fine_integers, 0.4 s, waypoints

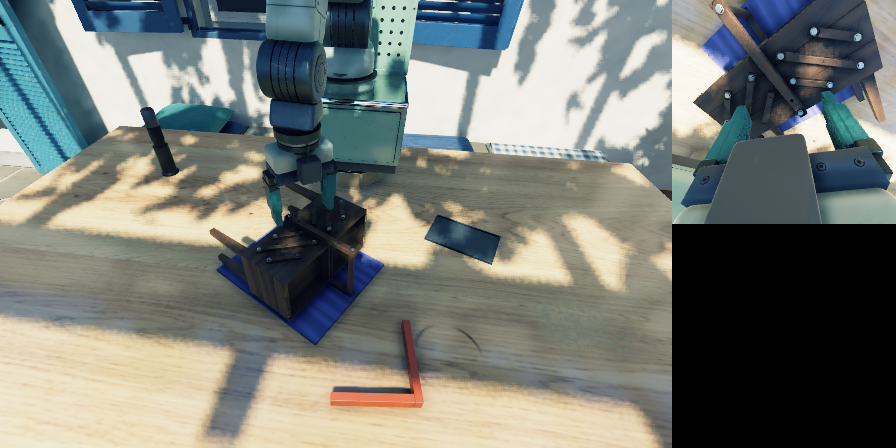R 393 -52 156, 0 0 -100, 59 -80 0, 86. Camera 816 60 502, -74 -9 -66, -14 99 1
39272,-5151,15586,29824,9825,28,8594

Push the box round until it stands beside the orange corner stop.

39524,-4346,15517,31152,4049,56,9044
